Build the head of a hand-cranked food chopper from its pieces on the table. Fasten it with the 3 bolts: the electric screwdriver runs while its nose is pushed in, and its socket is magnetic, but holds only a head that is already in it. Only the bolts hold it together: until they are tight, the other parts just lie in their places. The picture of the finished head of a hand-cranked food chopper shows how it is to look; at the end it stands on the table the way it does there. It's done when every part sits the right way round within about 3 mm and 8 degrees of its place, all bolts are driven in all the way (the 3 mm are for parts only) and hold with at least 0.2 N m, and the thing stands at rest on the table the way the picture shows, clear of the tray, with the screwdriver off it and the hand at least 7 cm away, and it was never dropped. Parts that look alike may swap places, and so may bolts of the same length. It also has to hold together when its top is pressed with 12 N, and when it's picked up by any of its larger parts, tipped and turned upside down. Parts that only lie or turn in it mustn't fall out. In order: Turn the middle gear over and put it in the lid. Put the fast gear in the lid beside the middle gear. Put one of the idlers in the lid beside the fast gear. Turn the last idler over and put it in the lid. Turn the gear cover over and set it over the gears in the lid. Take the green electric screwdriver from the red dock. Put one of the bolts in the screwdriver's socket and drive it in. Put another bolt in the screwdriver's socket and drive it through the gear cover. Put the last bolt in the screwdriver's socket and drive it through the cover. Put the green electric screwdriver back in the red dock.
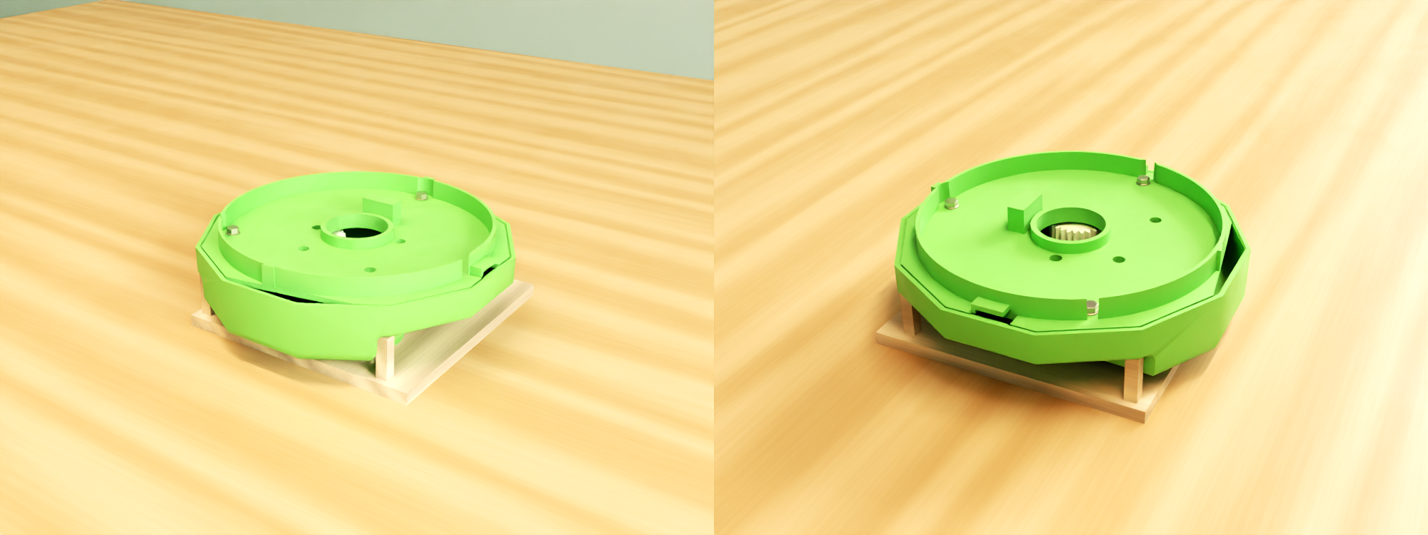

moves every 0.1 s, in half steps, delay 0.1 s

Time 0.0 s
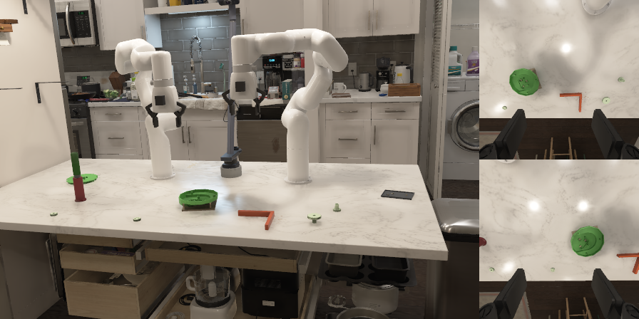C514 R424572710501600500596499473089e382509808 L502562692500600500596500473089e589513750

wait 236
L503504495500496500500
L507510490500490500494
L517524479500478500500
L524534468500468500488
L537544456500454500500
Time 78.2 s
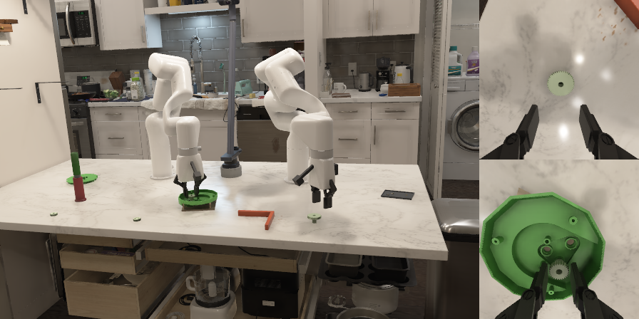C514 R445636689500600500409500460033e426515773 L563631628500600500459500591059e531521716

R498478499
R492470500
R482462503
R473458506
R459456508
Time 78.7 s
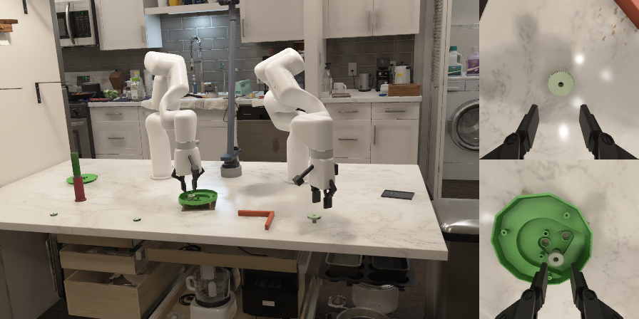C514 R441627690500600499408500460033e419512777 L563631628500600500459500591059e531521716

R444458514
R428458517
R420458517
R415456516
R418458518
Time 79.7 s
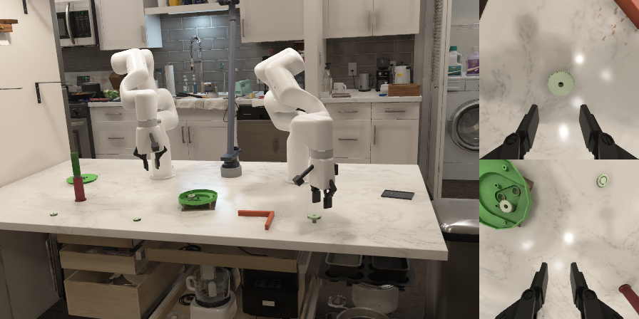C514 R403607698501600499409500460033e381508796 L563631628500600500459500591059e531521716

R420458517
R421458517
R429464514500500500500
R447474511e479510523
R460482507
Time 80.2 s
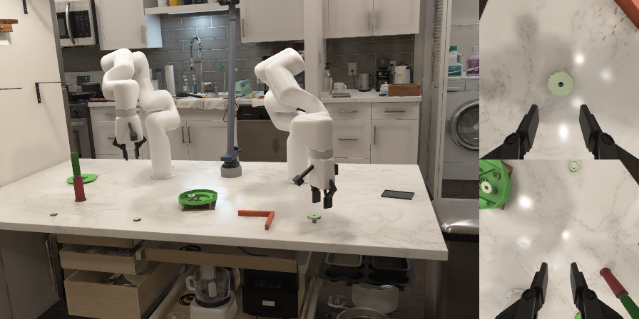C514 R385597702501600499409500459033e373512806 L563631628500600500459500591059e531521716

R476488503
R490496503
hold
hold
R500500500
hold
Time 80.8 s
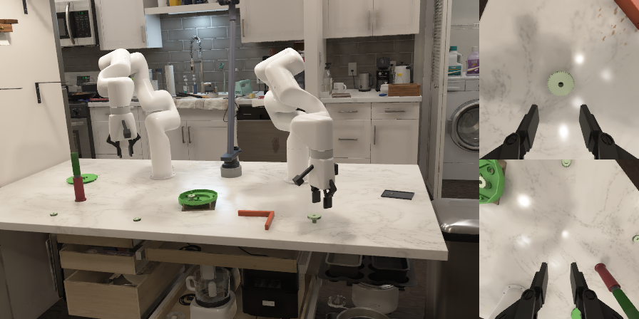C514 R381596703500600499409500459033e372512807 L563631628500600500459500591059e531521716

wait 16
L498500499
L495504497
L491508496500498500503
L489512497500496500503
L486516496500496500497
L482522495
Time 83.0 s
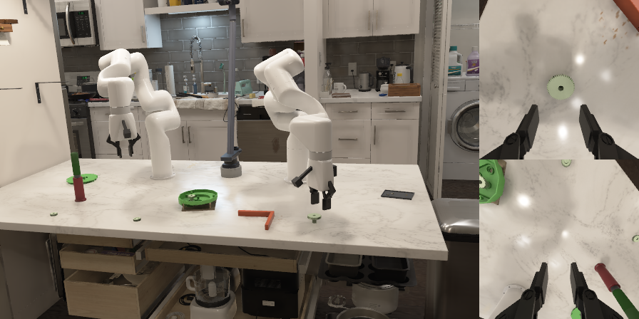C514 R381596703500600499409500459033e372512807 L561632627500600500457500590063e530522715

L482524495500498500493
L484524494500496500500
L489520497
L493516498
L496508499
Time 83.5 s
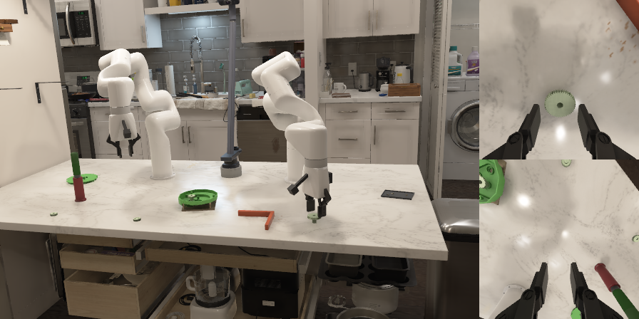C514 R381596703500600499409500459033e372512807 L557638626500600500455499589055e528525712

L500506500
L498504501
hold
hold
L500500500500500500483
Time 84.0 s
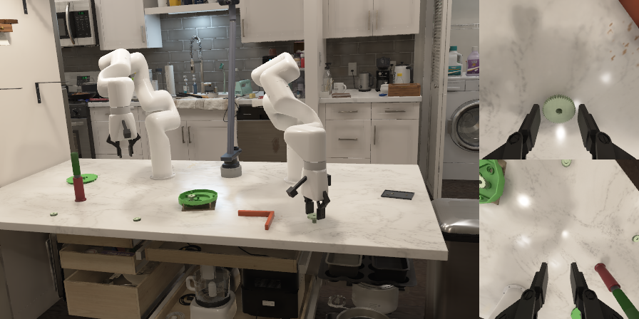C514 R381596703500600499409500459033e372512807 L557639626500600500455500589055e528525712

hold
hold
hold
hold
hold
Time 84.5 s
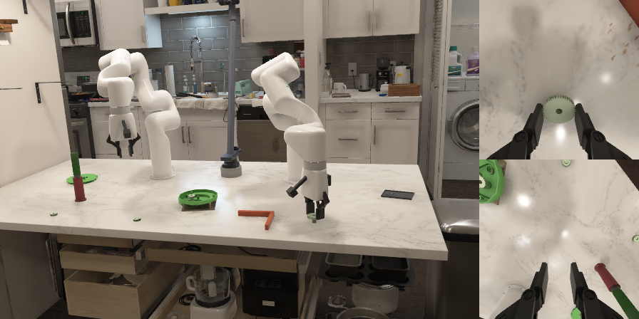C514 R381596703500600499409500459033e372512807 L557639626500600500455500589047e528525712

hold
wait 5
R501498498500502500500 L500498500
R505498494499506498500 L500494500
R512496490498514494503 L500488500
R522496483499524490500 L500480500
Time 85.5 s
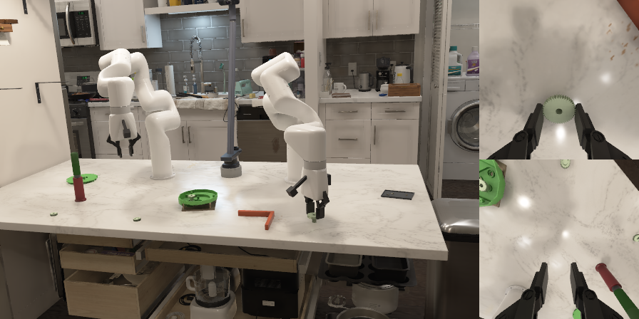C514 R382596702502600499407502464033e373512807 L557638626500600500455500589046e528525712

R532494474500534485507 L498470501
R543494469499544484500 L490462503501498504500
R548492463500552479504 L474458510503498510500e509480524
R555492461502554477500 L456456513504498515500
R555492459503556474504e519492472 L435460519508498521500
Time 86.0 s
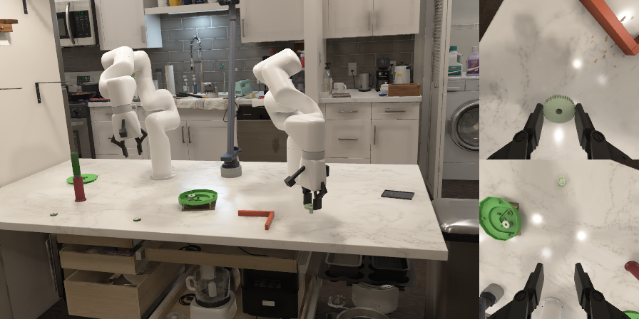C514 R395593692519598495402519508046e379509800 L550628628492600502454495589046e531520718

R556490457505558474500 L419462523510496526500
R556490457507558473503 L406466527511494532500
R555490459509554474500 L403468530512494534500
R557490459513554473504 L401466531513496536500
R555490459514552471500 L403466532512496534500e515488515
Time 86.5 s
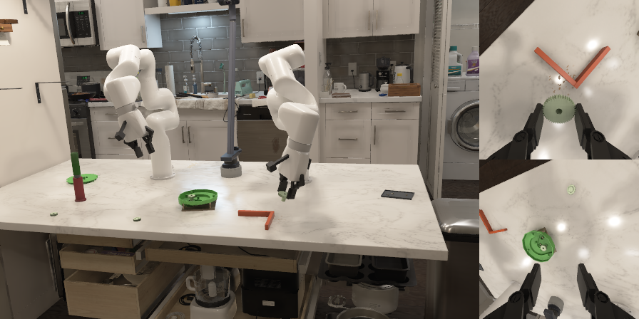C514 R408591682535593490421535551058e387507792 L529620634467594509454476585046e537515724

R557492459516552470500 L403468532512494534500
R556490457519552472500 L406470529512494534500
R556488457521550471500 L412470528511496532500
R553490462520550469500 L408468529513496532500
R553490462522548469506 L403466530514496533500
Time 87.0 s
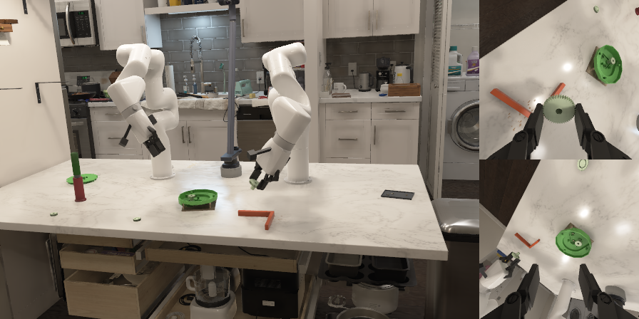C514 R424588671555582485469537588057e400507782 L502611643439578518462452579046e540513726

R553490460525546470500 L405468530514496533500
R553494462525542472500 L406468529512496534500e492502502
R551502467524536474500e547514468 L405468530514496533500
R548508472519528478496 L404468528514496535500
R538512479510518485500 L406470527514496533500
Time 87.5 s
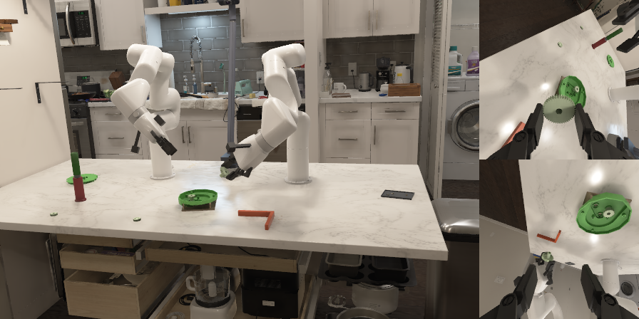C514 R437588662566572481505521598060e412511774 L477602650419554523476434571046e538513727

R527512486505510490500 L410472528513496532500
R519512493 L413478529512498528500
R511508495 L424486524509498522500
R503504497500502500500 L437494518506498515500
L451498512503498510500
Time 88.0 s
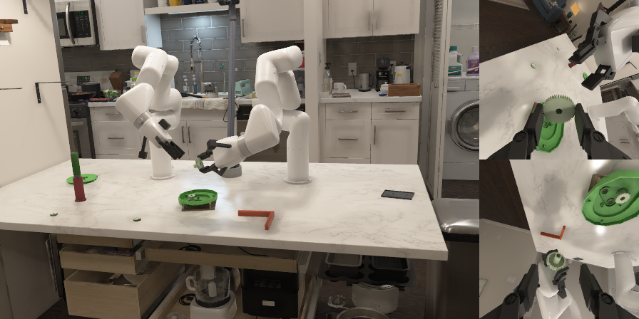C514 R440590660568571480509519598060e415512771 L457598657410535526489425565046e534515725

R501500502500500500500 L471502506
L484502503501500502500
R500500500
hold
hold
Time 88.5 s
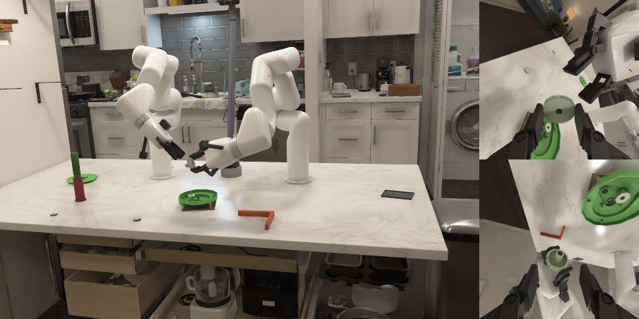C514 R440590660568571480509519598060e415512772 L454598657409534526490424565046e533516725

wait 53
R496496501 L502498499
R492492502 L508498498
R481484506 L515496500501498496500
R471484508501500502503 L520500503502498493500
R455486509501500504500 L521504515504496484500
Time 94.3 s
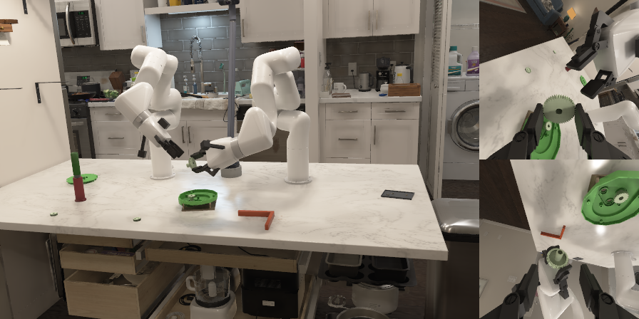C514 R438588661568571480509519598060e412511773 L456598657410535525488424564046e535515726

R445496510502500508497 L528516525507494475500
R432510509503500512500 L527522536509490466500
R420522511504500513491e502504491 L526532547512486457500
R410536512504500515500 L526538559515482450500
R412540513505500517497 L527540563512480449500
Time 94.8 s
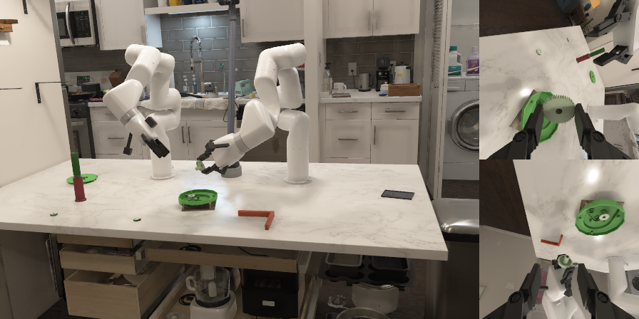C514 R418591664560578482508517598054e411511772 L464604667423560521458427553046e544509736

R411544515507500519500 L527540563510480449500
R404542515505500517500 L527538563508478450500
R404540513505500517500 L527536559506476450500
R406542513505500517496e513518465 L529538563506474450500
R410542512505500517500 L529540563504470449500
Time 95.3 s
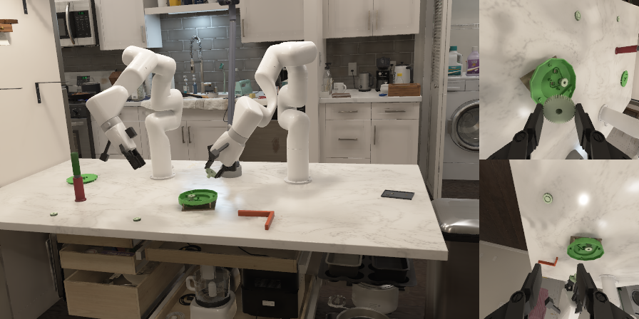C514 R397601667549586486505514599049e412514766 L470613681448584515424447537046e556507744

R412540513505500517500 L530538560500470450500
R412538513505500517497 L527536559497470453500
R413542515505500517495 L529538556496472457500
R410542514505500517500 L525544551497474461500
R409540510505500517500e500528458 L520546540497478468500
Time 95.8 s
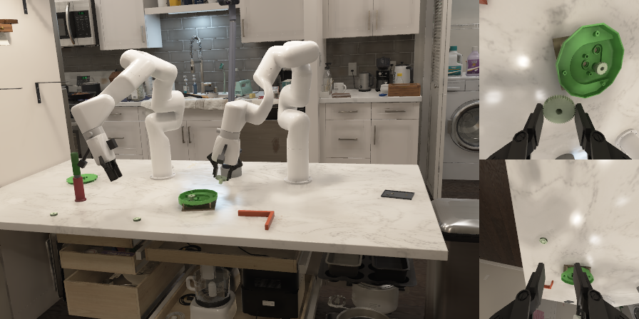C514 R372613671534594490503509600042e412519756 L478624698486599505402486512046e557506747

R403540511504500520500 L513548532497484476500
R402540514504500520500 L510548520497488484500
R404538515505500517500 L505546511498494492500
R404540515505500517503 L501542504
R408542514505500517500e486536460 L501532502
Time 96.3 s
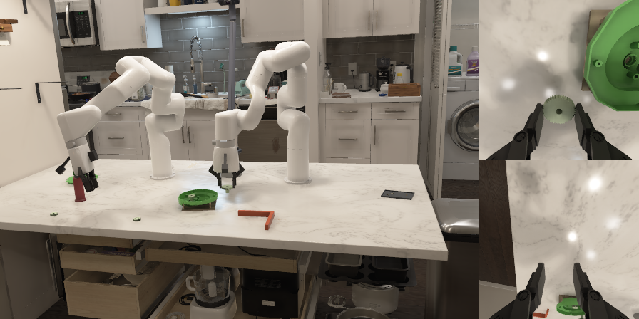C514 R347623675519598495502505600043e409527746 L481636702499600502400499503046e547507744

R402542514504500520497 L500522500
R410540514503502518500 L500512500
R415536510503502516500 L500506500
R431532507504500513500
R440526507504500513500
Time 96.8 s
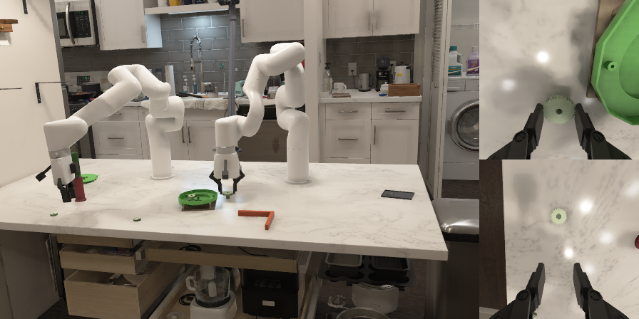C514 R326632677506600498502502600040e403536737 L481639702499600502400499503046e545508743

R456514506501500510500
R474510505e497516488
R488504501
R498502499501500502500
hold
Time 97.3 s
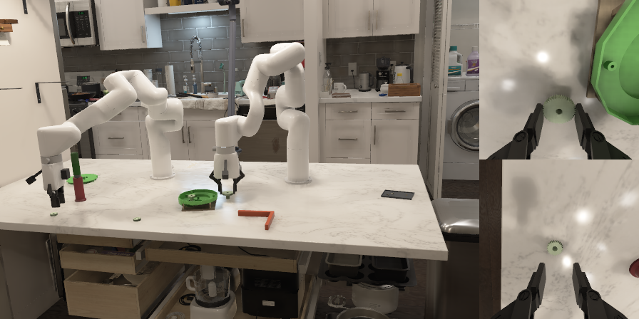C514 R318636679500600499502501600040e402539734 L481639702499600502400499503046e545508743

hold
hold
hold
R500500500
L500500500500500500515
L500500500500500500510
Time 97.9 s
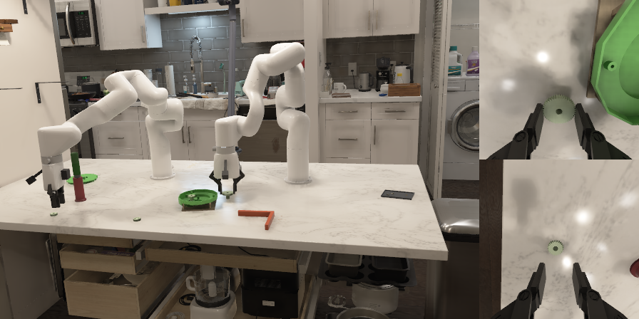C514 R318635678500600499502501600040e402539734 L481639702499600502400499503049e545508743

hold
hold
hold
hold
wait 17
L500500500500506500500
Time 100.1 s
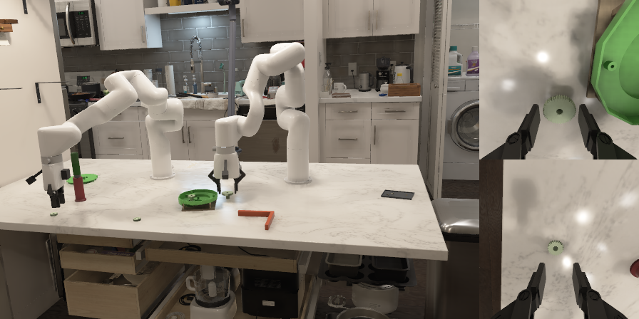C514 R318635678500600499502501600040e402539734 L481639702499600502400499503056e545508743

L500500500500514500500
L500498500500528500500
L500498500499540498500
L500498500498544499500
L502500499496538499500
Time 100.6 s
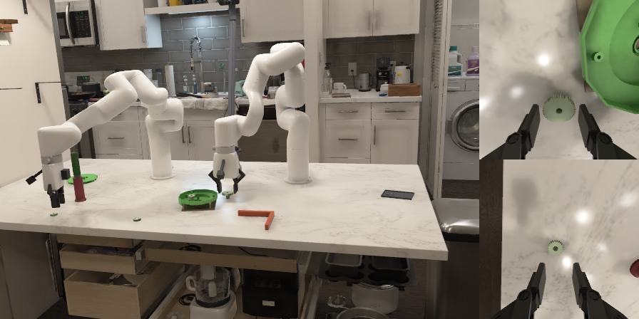C514 R318635678500600499502501600040e402539734 L481639702500600501406500533056e545508743

L502502499496528499500
L500500500498518499500
hold
hold
hold
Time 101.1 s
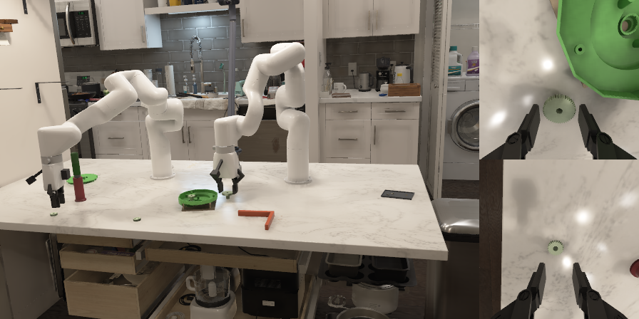C514 R318635678500600499502501600040e402539734 L481639702501600499410501543056e545508743

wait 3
L499500498498500501482
hold
L500500500
hold
hold
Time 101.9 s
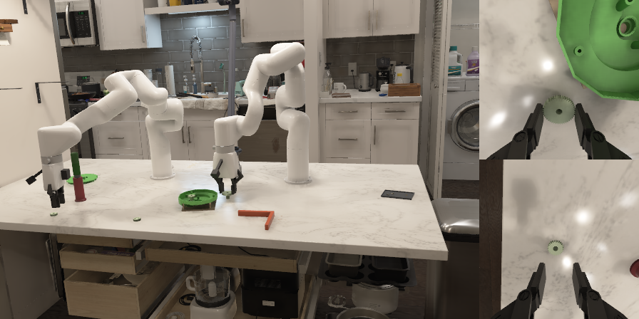C514 R318635678500600499502501600040e402539734 L481639702500600498410501543046e545508743

hold
hold
L500500500500500500490
hold
hold
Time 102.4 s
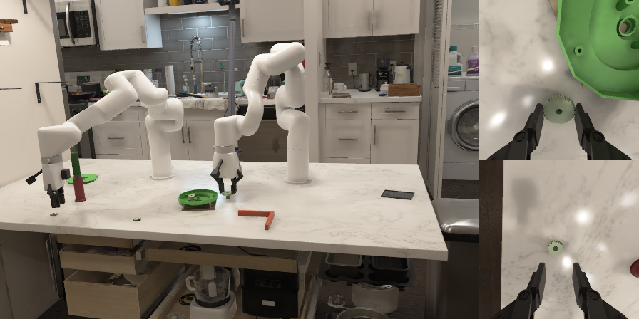C514 R318635678500600499502501600040e402539734 L481639702500600498410501543046e545508743

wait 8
L500496500
L500492500
L500484500
L500476500
L498464501
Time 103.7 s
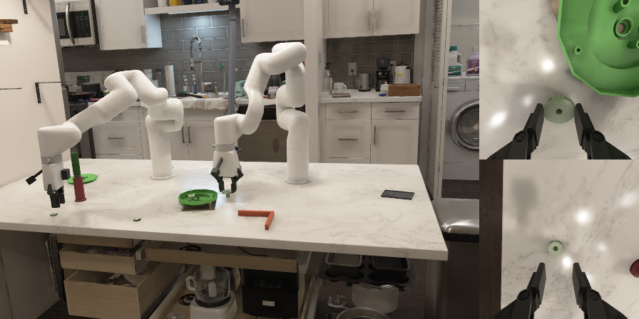C514 R318635678500600499502501600040e402539734 L481636702500600498410501543046e548507745

L496456501
L493452496
L485452492
L472456483
L462464478
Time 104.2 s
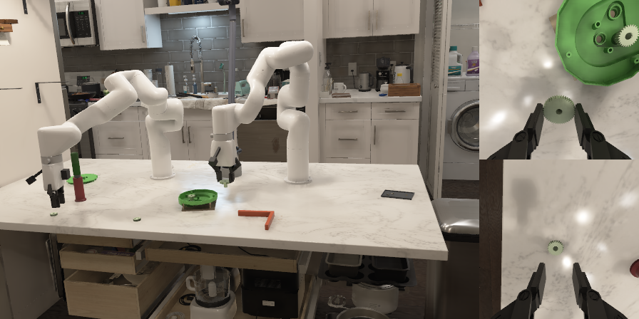C514 R318635678500600499502501600040e402539734 L476624700500600498410501543046e554506747

L454476470502500499500
L446484466502500499500
L441494461
L436498458
L435502456
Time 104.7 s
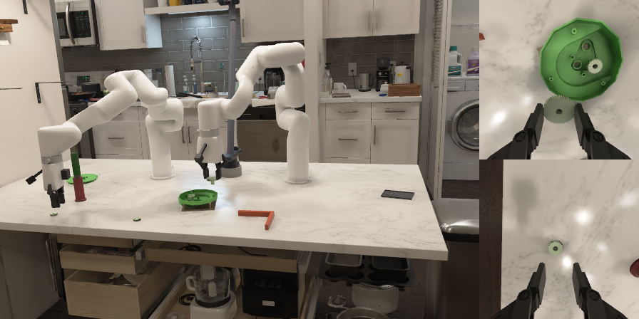C514 R318635678500600499502501600040e402539734 L463621691501600499410501543046e541509742

L438504460501500502500e438522480
L438510460
L439518463
L452520470
L465518479
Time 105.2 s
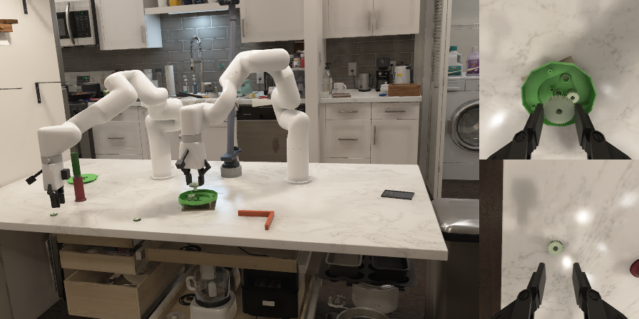C514 R318635678500600499502501600040e402539734 L448624681501600500410501543046e526515736

L478514488
L488514493
L497508497
hold
hold
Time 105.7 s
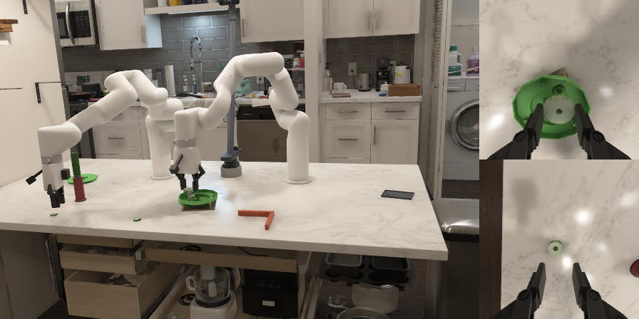C514 R318635678500600499502501600040e402539734 L445627680500600500410500543046e523517734

L500500500
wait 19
L500502500501500502500
L499506498504500505500
L501514498505500509500
L501520498505500511500
L502524499503500512500
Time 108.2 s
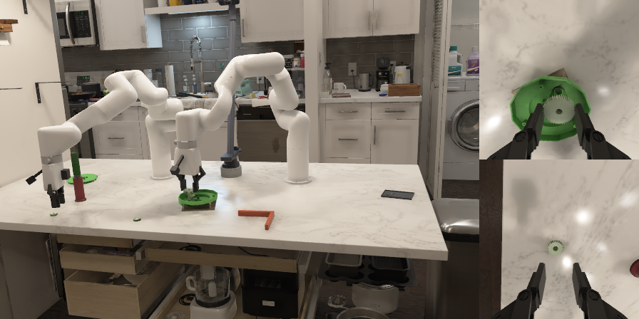C514 R318635678500600499502501600040e402539734 L445629680496600502410495543046e523517733

L501524498503500512500
L501522498
L501518498501500504500
L498510501
hold
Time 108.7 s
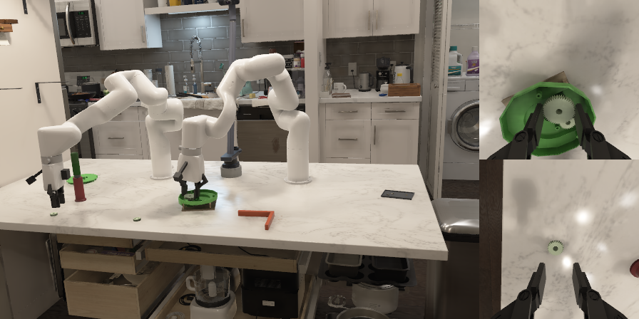C514 R318635678500600499502501600040e402539734 L445634679489599504410488543046e523518732

hold
hold
L500500500
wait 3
L500502500
hold
L500504500
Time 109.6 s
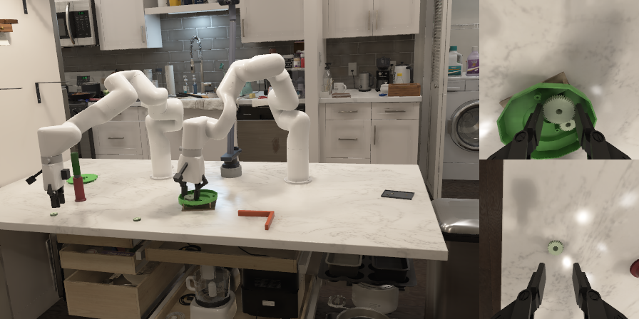C514 R318635678500600499502501600040e402539734 L446635679489599504410488543046e522518731

hold
L502504499
L501504498
L504504499
L502504499499500498500
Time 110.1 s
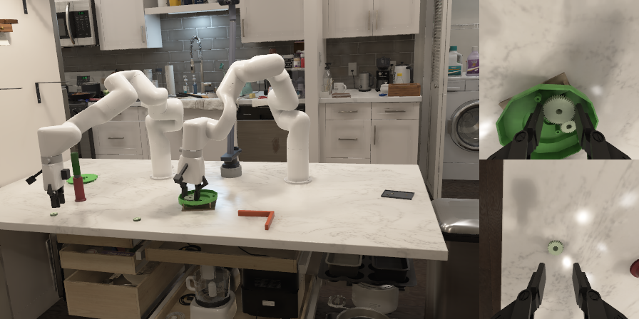C514 R318635678500600499502501600040e402539734 L446635679489599504410488543046e522519731

L500504500498500494500
L498500501495500491500
L496498501495500489500
L496502501495500489500
L498504501495500489500
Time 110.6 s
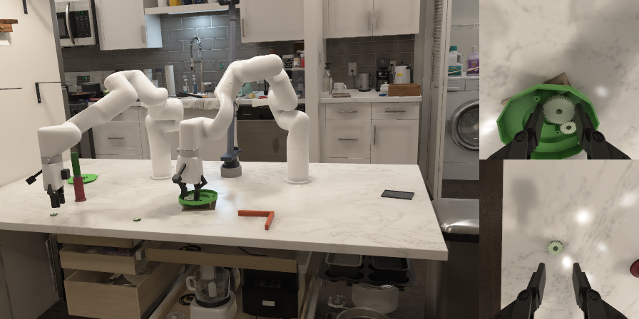C514 R318635678500600499502501600040e402539734 L445636679497600500410497543046e520520732

L496502501496500493500
L498502501
hold
hold
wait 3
Le511500482
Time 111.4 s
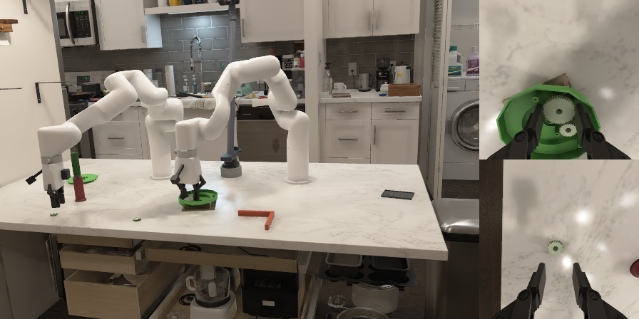C514 R318635678500600499502501600040e402539734 L445636679499600499410500543046e519520733

hold
L500498500500500500514
L500498500500500500505
hold
hold
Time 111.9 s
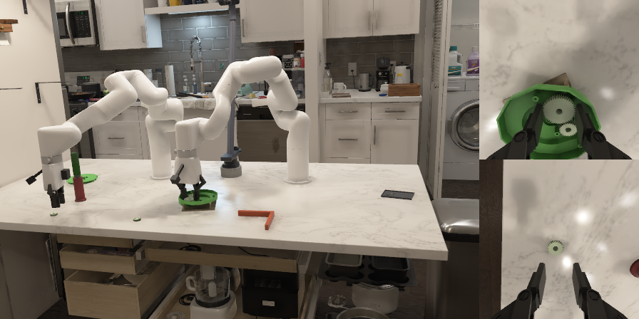C514 R318635678500600499502501600040e402539734 L445636679500600499410500543051e520520731

hold
L500500500
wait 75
L500494500
L500488500
L500478500
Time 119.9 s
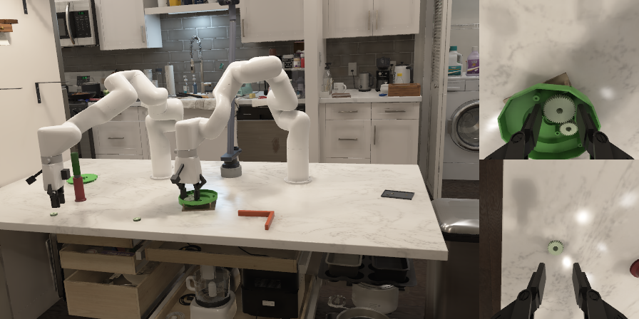C514 R318635678500600499502501600040e402539734 L445635679499600499410500543051e521520731

L504474499
L512468497
L525466493
L543460490
L559460487
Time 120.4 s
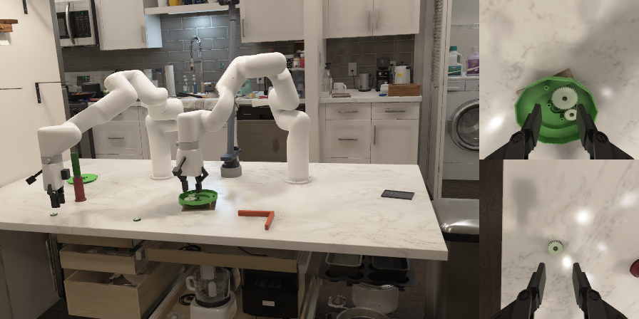C514 R318635678500600499502501600040e402539734 L452626678500600499410500543051e527516733

L577462484
L587464483502500499500
L594464481
L589462478
L586466479
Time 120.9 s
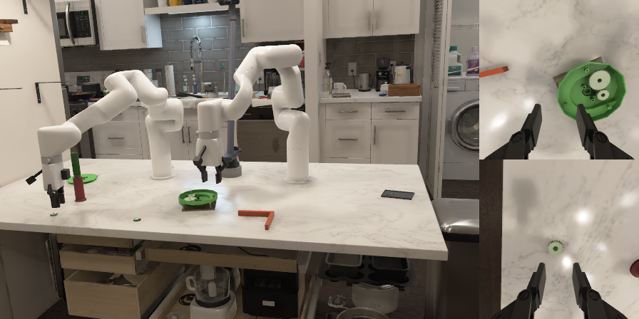C514 R318635678500600500502501600040e402539734 L474616673499600499410500543051e542509739

L587466477
L584466480501500498500
L591462476
L591462478
L589464483
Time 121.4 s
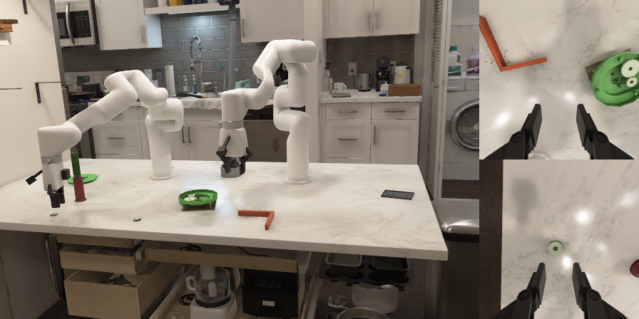C514 R318635678500600499502501600040e402539734 L494608668500600499410500543051e556506746

L594464481
L595464483
L586466481502500499500
L575470485
L563474486
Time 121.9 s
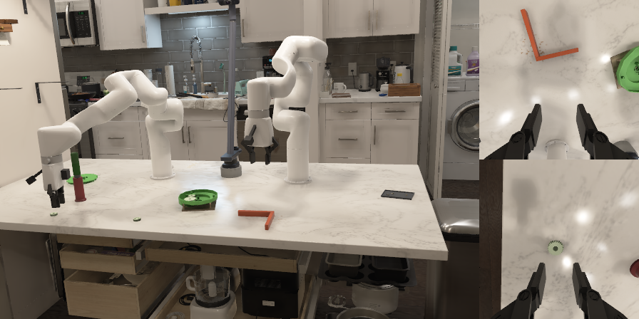C514 R318635678500600499502501600040e402539734 L517599664500600500410500543051e566507753

R500500500 L551478489
L534488494
L519492494
L508496498
L502498499
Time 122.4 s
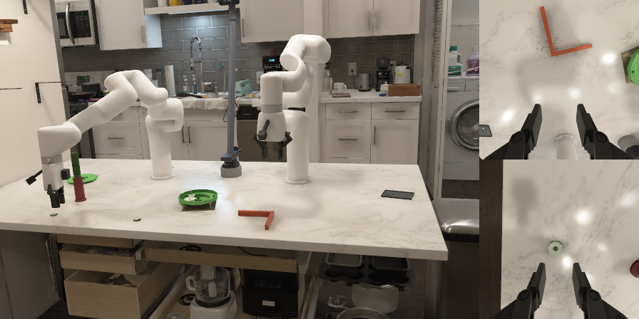C514 R318636678500600499502501600040e402539734 L525596662500600500410500543051e569507756

hold
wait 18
R498500501
R496502499
R489506499500502500503
R485512498500504500500
